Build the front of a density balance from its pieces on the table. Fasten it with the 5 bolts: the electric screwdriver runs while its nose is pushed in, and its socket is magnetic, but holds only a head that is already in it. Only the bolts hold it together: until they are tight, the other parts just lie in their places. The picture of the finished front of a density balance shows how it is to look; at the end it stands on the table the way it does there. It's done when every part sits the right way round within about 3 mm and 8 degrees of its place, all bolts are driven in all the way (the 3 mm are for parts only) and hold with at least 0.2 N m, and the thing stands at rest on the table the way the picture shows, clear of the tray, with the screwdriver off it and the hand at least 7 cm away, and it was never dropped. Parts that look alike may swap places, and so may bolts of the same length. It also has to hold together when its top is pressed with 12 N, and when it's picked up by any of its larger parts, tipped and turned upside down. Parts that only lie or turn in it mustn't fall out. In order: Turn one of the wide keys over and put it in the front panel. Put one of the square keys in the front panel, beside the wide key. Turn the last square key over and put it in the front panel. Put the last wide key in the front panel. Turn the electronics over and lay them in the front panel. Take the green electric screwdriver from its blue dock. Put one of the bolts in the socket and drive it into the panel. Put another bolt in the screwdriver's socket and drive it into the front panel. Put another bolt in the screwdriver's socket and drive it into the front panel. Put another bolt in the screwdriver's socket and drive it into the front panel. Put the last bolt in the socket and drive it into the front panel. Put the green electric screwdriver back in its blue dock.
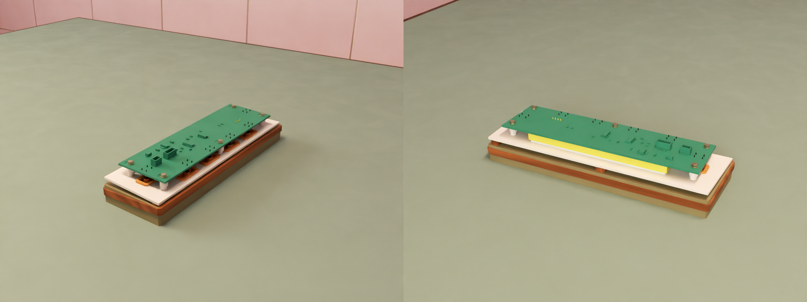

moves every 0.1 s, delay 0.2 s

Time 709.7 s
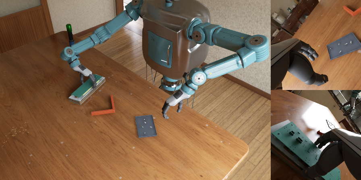C540 R428749566506599487587488453075t516502624i521592625m504592625e446702635 L545723479500600500589500545056t515489624i521418625m504417626e633648502

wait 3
R500499500
R500495501
R500489501500500499500
R500484500
R500483499
R500485500
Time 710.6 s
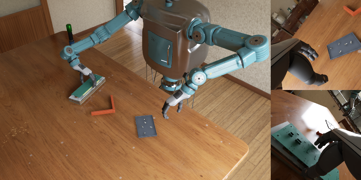C540 R428746567507599487587488453075t516502624i521592625m504592625e445701635 L545723479500600500589500545056t515489624i521418625m504417626e633648502

R500488500
R500493500
hold
hold
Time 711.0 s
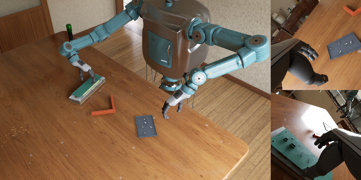C540 R428740566507599487587488453075t516502624i521592625m504592625e444699636 L545723479500600500589500545056t515489624i521418625m504417626e633648502

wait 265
R500494500t499506500i500495500m500495500
R500483501
R500472501t500506500i500495500m500495500
R500465501t500505500i500495500m500495500
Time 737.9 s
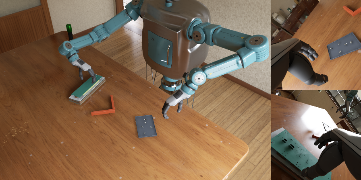C540 R428738566507599487587488453073t515503624i521591625m504591625e444699636 L545723479500600500589500545056t515489624i521418625m504417626e633648502

R500463500t500501500i500499500m500499500
R500466500t500510500i500493500m500497499
R500475499t501523498i499485499m500492499
R500488499t502533494i499479497m500488498
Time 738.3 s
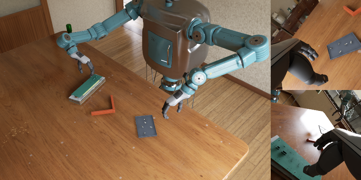C540 R428725567507599487587488453061t515509624i521585625m505585626e441695636 L545723479500600500589500545056t515489624i521418625m504417626e633648502

Rt500494500i500503500m500500501
hold
hold
hold
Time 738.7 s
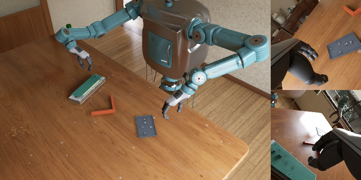C540 R428718566507599487587488453025t516533622i521569624m505576624e440693635 L545723479500600500589500545056t515489624i521418625m504417626e633648502

hold
hold
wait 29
R498501500499502501500
R495503499499504502500
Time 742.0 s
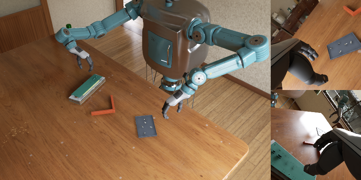C540 R428718566507599487587488453055t515512624i521582625m504582626e440693635 L545723479500600500589500545056t515489624i521418625m504417626e633648502

R492506499500506504500
R488508498499510506500
R483510498498513508500e499502515
R478510498497515510500
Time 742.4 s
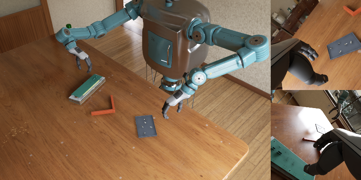C540 R425720566502599486584491447055t515512624i521582625m505582626e440693637 L545723479500600500589500545056t515489624i521418625m504417626e633648502

R473510499496517512500
R470510500495519513500e500506522
R467507501493520515500
R465502503491519518500e502504527
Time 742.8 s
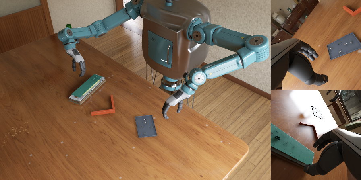C540 R414724565483597483570500428056t515512624i521582625m505582626e440695643 L545723479500600500589500545056t515489624i521418625m504417626e634648502

R464496504488518520500e503502529
R466490504486517521500e503501531
R470483504483514522500e504501532
R477475504481510523500e505499533
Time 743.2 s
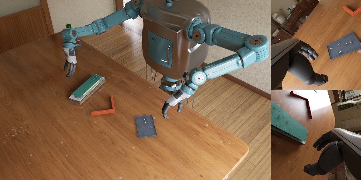C540 R398724566453586478547503412056t515512624i521582625m505582626e441696654 L545723479500600500589500545056t515489624i521418625m504417626e633648503

R486469504480506524500e506497533
R495466504479502524500e507495532
R502466505480498523500e507493531
R506470508482494522500e507491530
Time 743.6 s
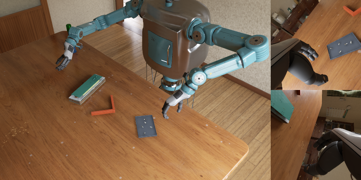C540 R388711567425557466535490407056t515512624i521582625m505582626e442696668 L545723479500600500589500545056t515489624i521418625m504417626e633648502

R508477511484491521500
R511484513487489520500
R517490514489487519500e506486523
R524495515492484517500e506486521
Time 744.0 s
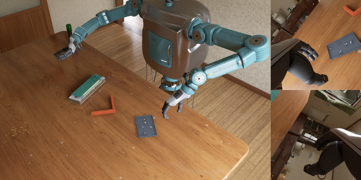C540 R391698570417521448549480415056t515512624i521582625m505583626e445692680 L545723479500600500589500545056t515489624i521418625m504417626e633648502

R532500515495480515500
R537505516497478513500e505485517
R540509518499477511500
R541512520501477508500
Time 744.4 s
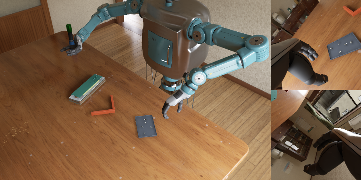C540 R403695576432496427573486433056t515512624i521582625m505583626e448686690 L545723479500600500589500545056t515489624i521418625m504417626e633648502

R541513522502477506500e504487512
R540515523503478504500
R536515523504479503500
R532513523504481502500
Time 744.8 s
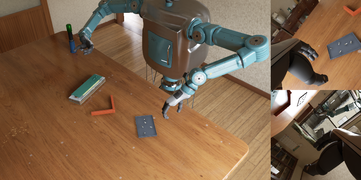C540 R422701584461491409592496461056t515512624i521582625m505583626e449679696 L545723479500600500589500545056t515489624i521418625m504417626e633648502

R527512521505484501500
R522510519504487500500
R517508515503489500500
R512505511503492500500
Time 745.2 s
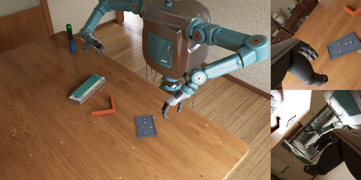C540 R436706594486497401599500486056t515512624i521582625m505583626e450674699 L545723479500600500589500545056t515489624i521418625m504417626e633648503

R506503506502496500500
R502501502
hold
hold
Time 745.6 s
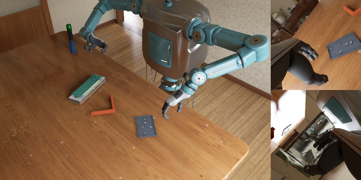C540 R441709598495500400600500495056t515512624i521582625m505583626e451672700 L545723479500600500589500545056t515489624i521418625m504417626e633648503

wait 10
R505500505
R512499511
R517499515
R517500515
